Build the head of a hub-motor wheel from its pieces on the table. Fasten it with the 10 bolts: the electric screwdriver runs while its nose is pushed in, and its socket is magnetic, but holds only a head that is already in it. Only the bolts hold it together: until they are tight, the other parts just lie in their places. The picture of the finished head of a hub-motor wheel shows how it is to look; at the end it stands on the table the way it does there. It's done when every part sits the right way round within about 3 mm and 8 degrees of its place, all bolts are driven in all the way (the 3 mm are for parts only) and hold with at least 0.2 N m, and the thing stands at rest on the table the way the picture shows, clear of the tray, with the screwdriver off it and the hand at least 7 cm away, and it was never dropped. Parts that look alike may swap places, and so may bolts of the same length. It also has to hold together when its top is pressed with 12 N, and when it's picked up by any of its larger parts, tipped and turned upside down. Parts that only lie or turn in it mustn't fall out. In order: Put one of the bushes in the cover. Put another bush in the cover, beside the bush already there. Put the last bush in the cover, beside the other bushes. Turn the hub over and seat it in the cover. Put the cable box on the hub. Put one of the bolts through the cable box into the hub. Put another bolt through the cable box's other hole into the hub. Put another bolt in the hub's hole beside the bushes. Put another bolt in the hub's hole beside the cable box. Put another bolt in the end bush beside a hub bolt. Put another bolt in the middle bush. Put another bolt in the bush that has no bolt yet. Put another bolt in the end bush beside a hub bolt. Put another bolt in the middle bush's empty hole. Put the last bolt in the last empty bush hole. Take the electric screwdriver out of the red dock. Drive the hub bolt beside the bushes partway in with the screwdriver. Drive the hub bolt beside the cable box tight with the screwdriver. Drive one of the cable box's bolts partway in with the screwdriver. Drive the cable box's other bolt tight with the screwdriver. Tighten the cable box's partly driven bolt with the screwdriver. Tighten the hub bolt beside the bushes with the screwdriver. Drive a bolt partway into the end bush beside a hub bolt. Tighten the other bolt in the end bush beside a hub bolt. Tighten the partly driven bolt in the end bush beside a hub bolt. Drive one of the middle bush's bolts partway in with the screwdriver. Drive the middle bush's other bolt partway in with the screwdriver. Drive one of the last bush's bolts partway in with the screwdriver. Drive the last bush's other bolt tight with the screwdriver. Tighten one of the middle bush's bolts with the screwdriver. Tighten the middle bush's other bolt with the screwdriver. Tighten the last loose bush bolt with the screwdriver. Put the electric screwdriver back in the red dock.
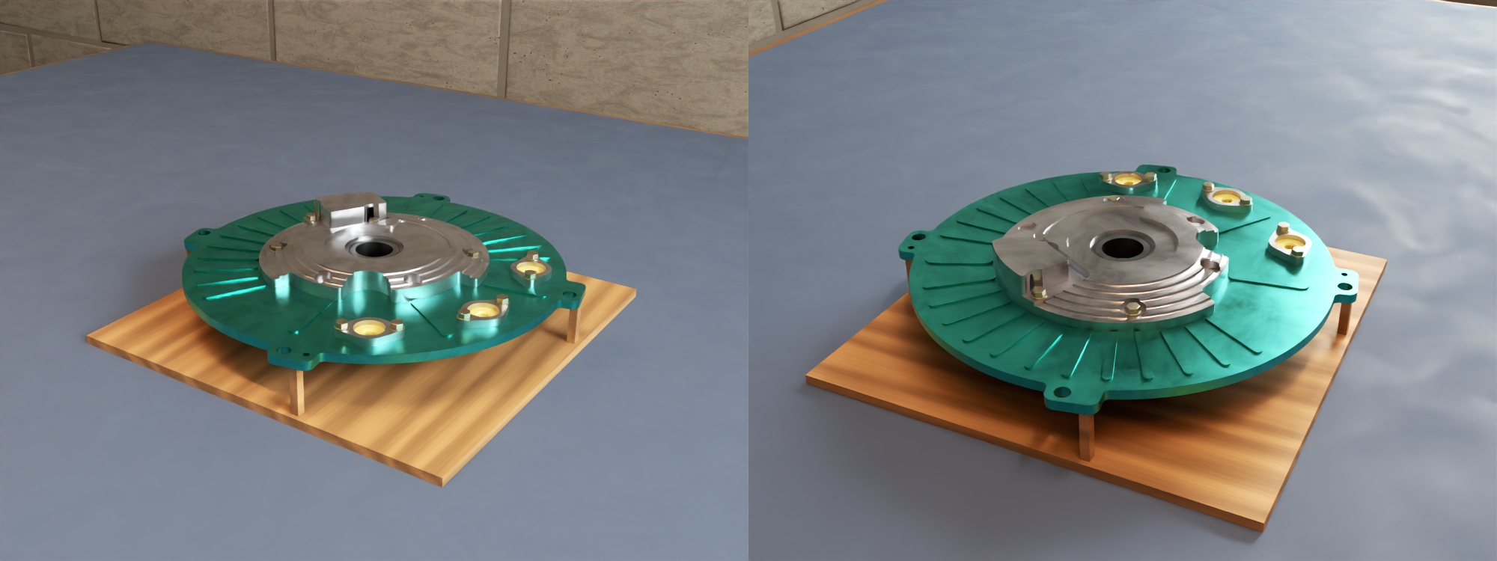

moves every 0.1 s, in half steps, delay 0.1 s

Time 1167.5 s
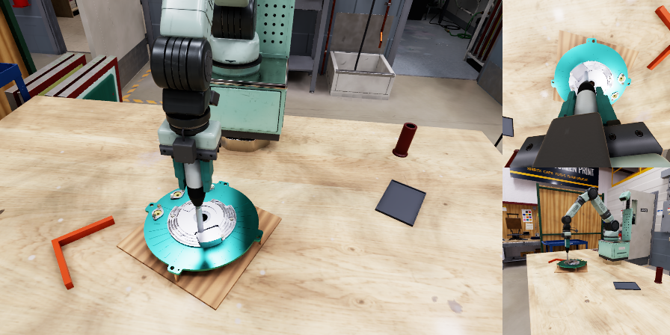C538 R477598362501600500401501513035e483482420

hold
hold
hold
hold
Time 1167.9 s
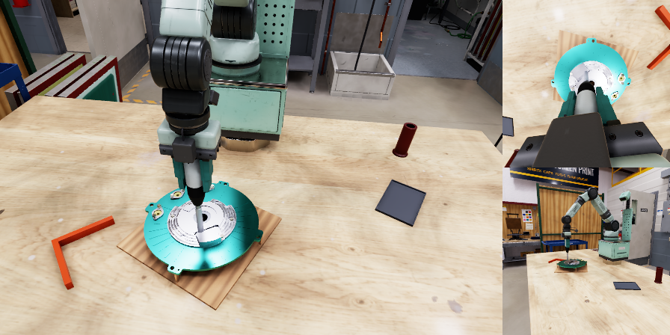C538 R477598362501600500401501513035e483482420

hold
hold
hold
hold
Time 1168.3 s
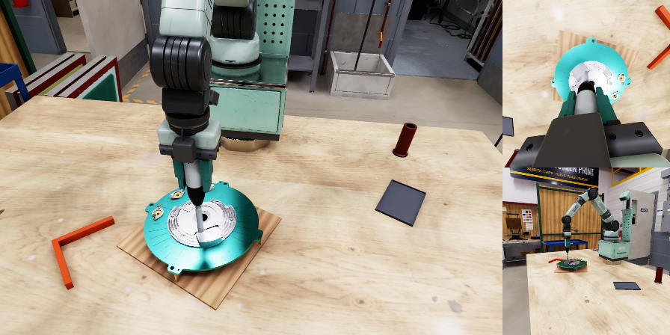C538 R477598362501600500401501513035e483482420

hold
hold
hold
hold
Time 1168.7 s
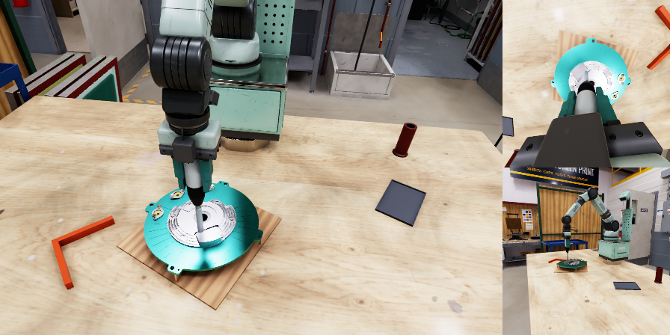C538 R477598362501600500401501513035e483482420

R498504506
R498502508
hold
hold
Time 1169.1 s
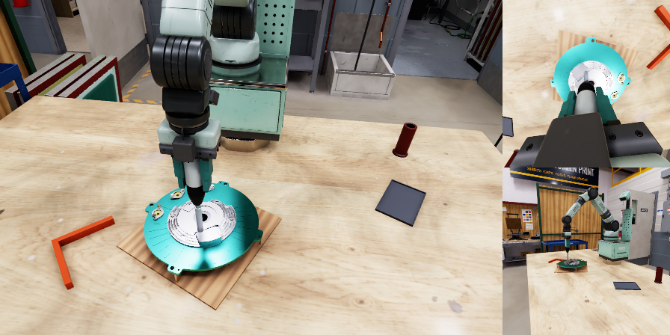C538 R477598362500600499401500513035e483482421

R498504504
hold
hold
hold
